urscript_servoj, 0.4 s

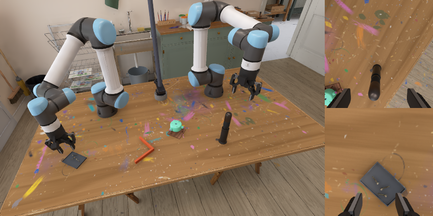R joints -42 -1 125 124 86 -48, 473 -591 127, 5 6 -100, 10 -99 -5, 52. L joints -5 -5 100 95 90 115, 520 324 313, -2 0 -100, 87 50 -1, 82. Camera 1172 -193 853, -77 13 -63, 21 98 -6
servoj([-0.7410, -0.0119, 2.1843, 2.1728, 1.5006, -0.8391]) # right
rq_move(101) # right
servoj([-0.0854, -0.0923, 1.7481, 1.6519, 1.5723, 2.0082]) # left
rq_move(10) # left

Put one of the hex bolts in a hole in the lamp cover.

servoj([-0.8787, -0.0663, 2.2596, 2.1676, 1.3143, -0.4221]) # right
rq_move(123) # right
